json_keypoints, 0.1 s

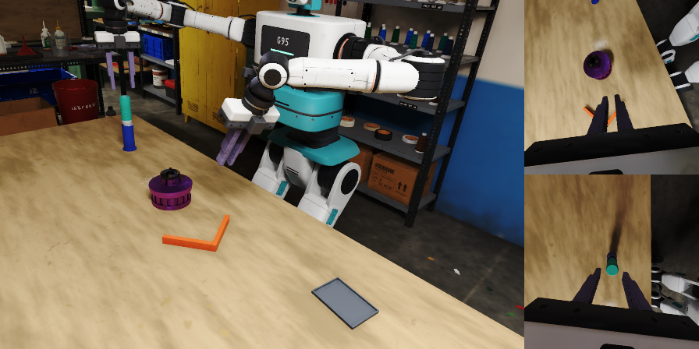R 493 -390 994, 0 1 -100, -97 23 0, 51. L 494 181 941, 13 -42 -90, -98 11 -19, 15. Base. Camera 1010 854 1337, -61 -64 -46, -74 67 6
{"right": {"points": [493.4, -390.7, 1114.5, 527.7, -398.2, 994.4, 458.7, -381.7, 994.6]}, "left": {"points": [478.3, 231.0, 1048.9, 476.5, 182.5, 937.8, 511.0, 178.6, 944.5]}, "base": [0.0, 0.0, 0.000]}

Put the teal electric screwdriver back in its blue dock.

{"right": {"points": [493.0, -391.1, 1117.4, 527.1, -398.6, 997.2, 458.1, -382.1, 997.5]}, "left": {"points": [478.6, 230.8, 1048.2, 476.7, 182.2, 937.0, 511.2, 178.4, 943.8]}, "base": [0.0, 0.1, 0.000]}
